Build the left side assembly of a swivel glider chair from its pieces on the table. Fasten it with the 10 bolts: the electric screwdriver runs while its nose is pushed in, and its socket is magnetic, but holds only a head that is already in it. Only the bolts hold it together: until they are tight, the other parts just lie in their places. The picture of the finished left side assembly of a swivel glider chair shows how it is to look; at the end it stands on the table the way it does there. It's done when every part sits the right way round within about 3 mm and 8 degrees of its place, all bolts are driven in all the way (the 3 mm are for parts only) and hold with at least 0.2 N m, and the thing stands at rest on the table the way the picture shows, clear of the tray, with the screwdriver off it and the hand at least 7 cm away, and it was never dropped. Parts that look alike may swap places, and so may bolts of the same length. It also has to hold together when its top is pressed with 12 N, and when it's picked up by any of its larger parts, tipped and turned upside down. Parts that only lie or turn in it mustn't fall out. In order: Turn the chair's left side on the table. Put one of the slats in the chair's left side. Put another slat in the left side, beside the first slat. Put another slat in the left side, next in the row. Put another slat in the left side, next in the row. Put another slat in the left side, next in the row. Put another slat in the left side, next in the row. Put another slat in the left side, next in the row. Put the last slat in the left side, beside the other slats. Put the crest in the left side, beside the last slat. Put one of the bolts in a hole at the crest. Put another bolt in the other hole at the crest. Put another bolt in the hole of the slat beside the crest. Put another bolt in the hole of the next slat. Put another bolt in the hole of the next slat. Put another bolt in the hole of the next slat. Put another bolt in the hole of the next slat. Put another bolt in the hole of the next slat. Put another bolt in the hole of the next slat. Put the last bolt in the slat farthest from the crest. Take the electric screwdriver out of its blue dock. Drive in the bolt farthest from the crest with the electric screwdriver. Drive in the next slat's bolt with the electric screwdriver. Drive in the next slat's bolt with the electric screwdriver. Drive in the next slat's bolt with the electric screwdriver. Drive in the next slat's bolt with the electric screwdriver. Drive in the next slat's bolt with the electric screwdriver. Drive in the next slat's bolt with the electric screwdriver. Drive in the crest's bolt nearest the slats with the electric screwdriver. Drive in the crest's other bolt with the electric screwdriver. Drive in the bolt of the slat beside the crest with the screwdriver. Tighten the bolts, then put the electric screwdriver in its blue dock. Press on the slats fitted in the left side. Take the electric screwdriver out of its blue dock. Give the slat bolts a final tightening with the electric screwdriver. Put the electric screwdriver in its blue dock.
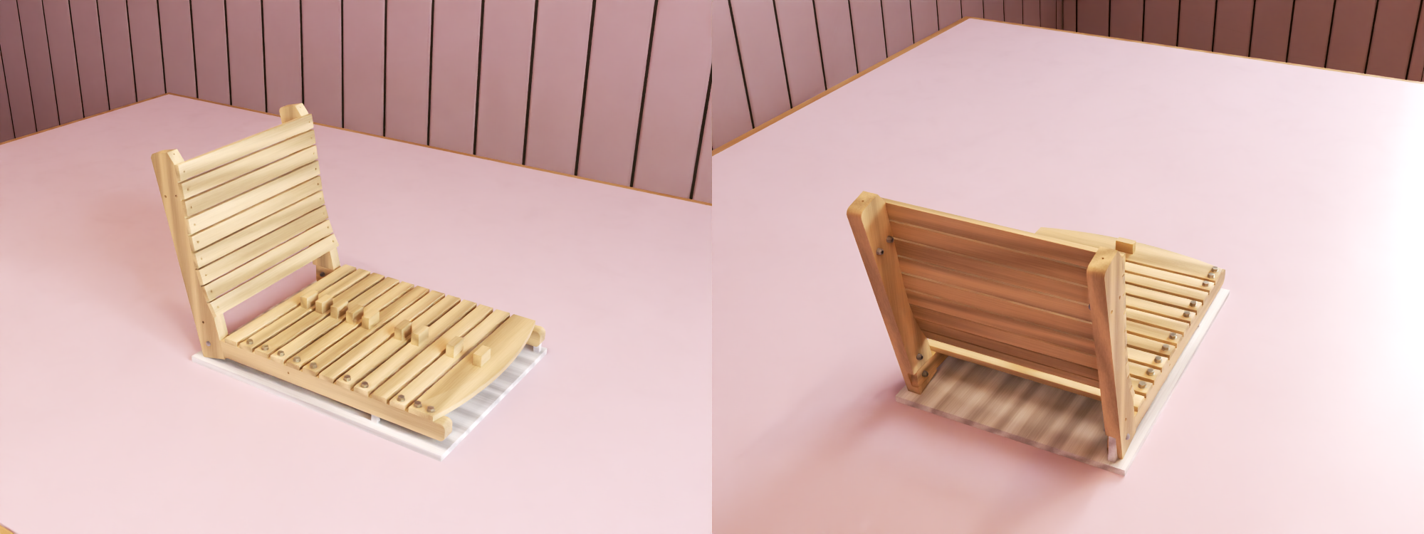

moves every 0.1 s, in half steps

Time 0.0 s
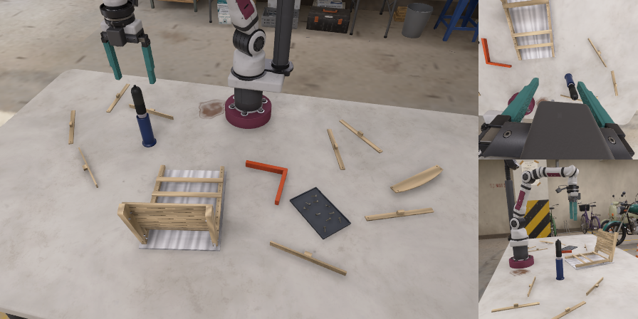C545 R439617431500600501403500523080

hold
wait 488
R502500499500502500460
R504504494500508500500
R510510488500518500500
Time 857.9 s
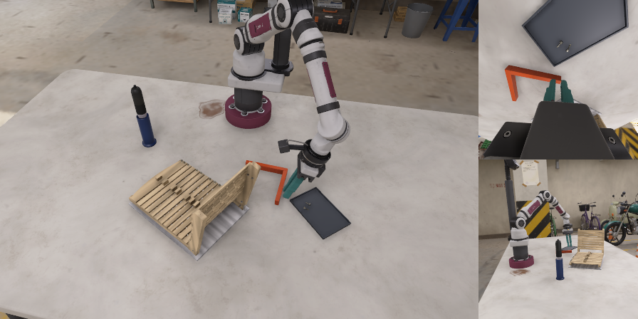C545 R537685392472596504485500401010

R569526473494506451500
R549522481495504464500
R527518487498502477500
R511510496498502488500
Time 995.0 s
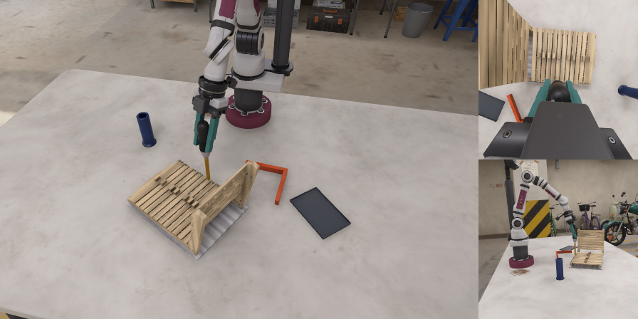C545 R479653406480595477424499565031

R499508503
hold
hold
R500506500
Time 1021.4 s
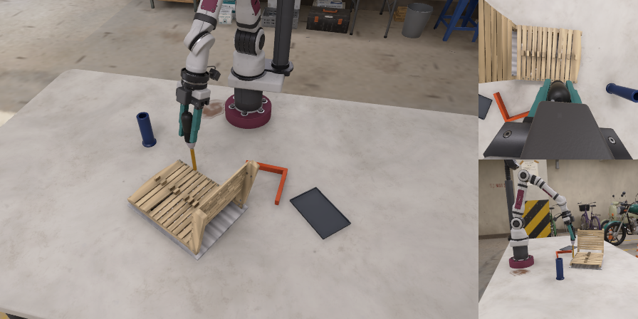C545 R468653415481596478424500565031

hold
hold
hold
hold
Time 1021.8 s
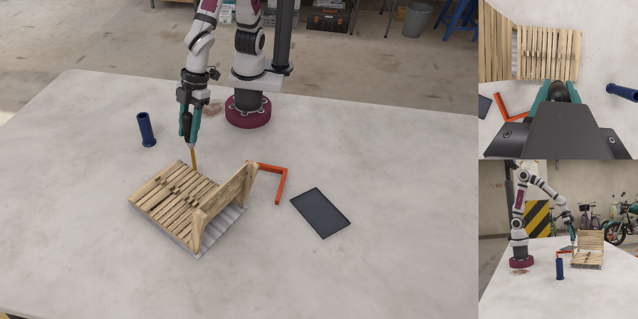C545 R468653415481596478424500565031

hold
hold
hold
hold
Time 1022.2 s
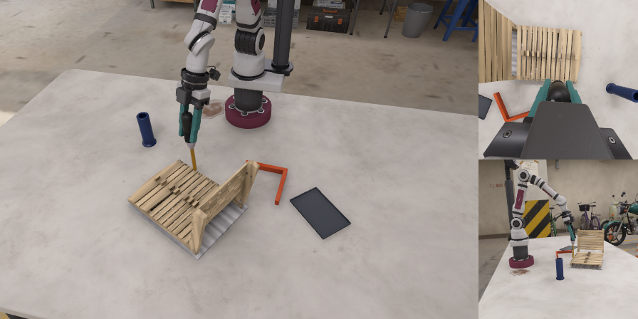C545 R468653415481596478424500565031

hold
hold
hold
hold
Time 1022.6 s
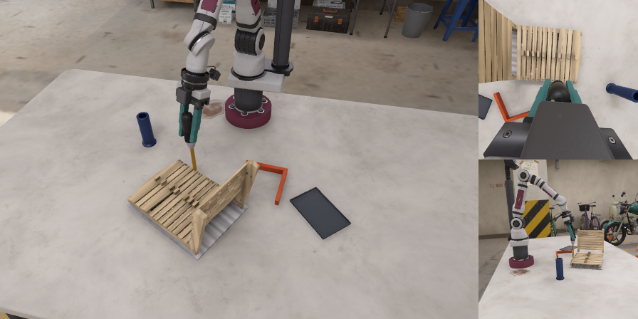C545 R468653415481596478424500565031

R500504500
R499502498
R497502499
R497502497
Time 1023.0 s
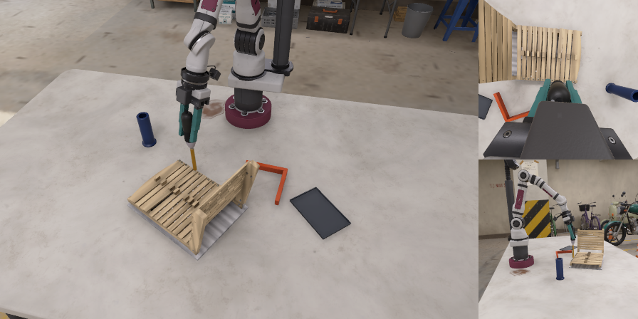C545 R468652415481596478424500565031

R497502497
R496502495
hold
R497502499
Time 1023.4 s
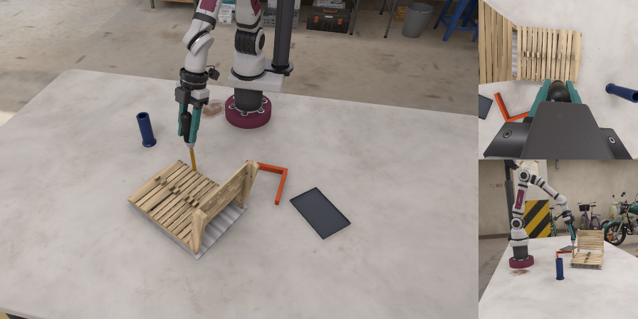C545 R468652415481596478424500565031

hold
R501500502
R501500502
hold
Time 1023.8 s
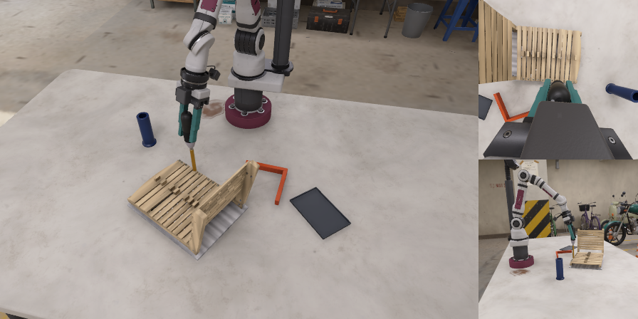C545 R468652415481596478424500565031

hold
hold
hold
hold
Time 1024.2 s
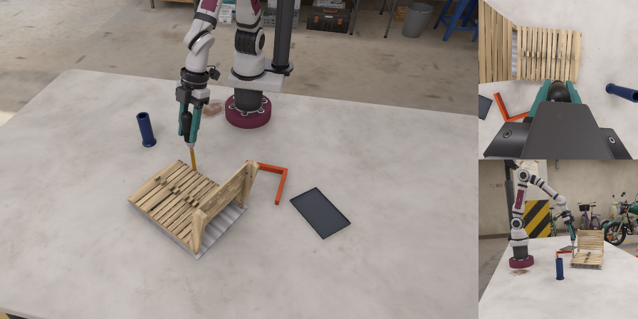C545 R468652415481595478424500565031

hold
R500502500
R500504500
R500508500
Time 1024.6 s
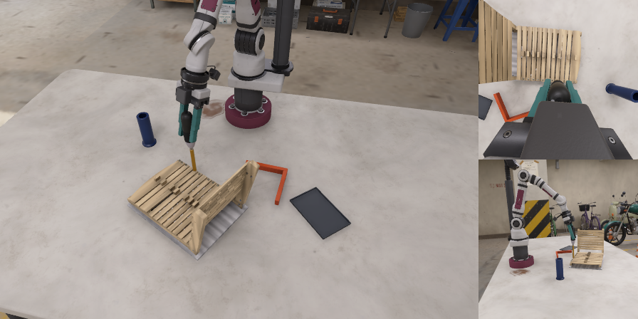C545 R468652415480595478424500565031

hold
R500506500
R500506500
hold
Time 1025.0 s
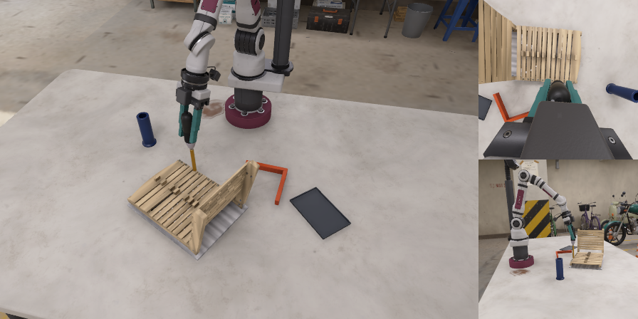C545 R468653415480595478424500565031

R500508500
hold
hold
R500506500
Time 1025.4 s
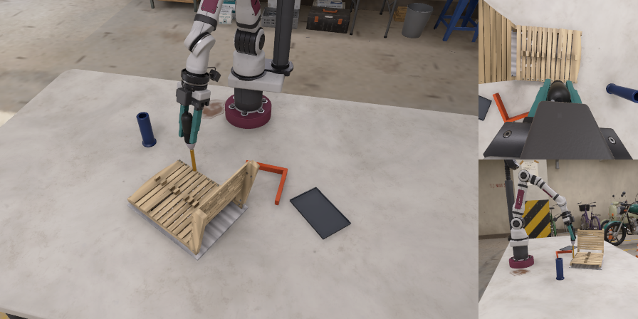C545 R468653415480595478424500565031

hold
R500508500
hold
hold
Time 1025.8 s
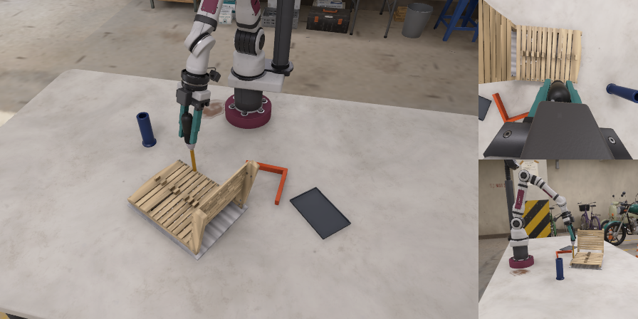C545 R468654415480595478424500565031

hold
R500508500
hold
hold
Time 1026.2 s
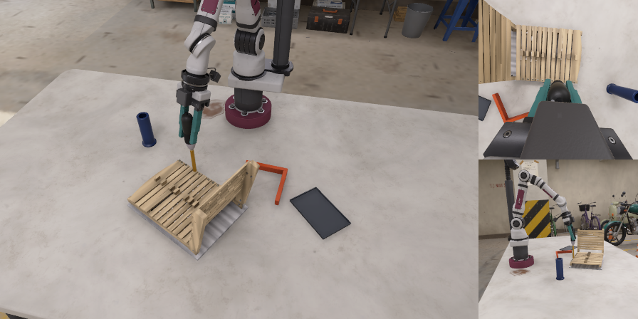C545 R468654415480595478424499565031

hold
hold
hold
hold
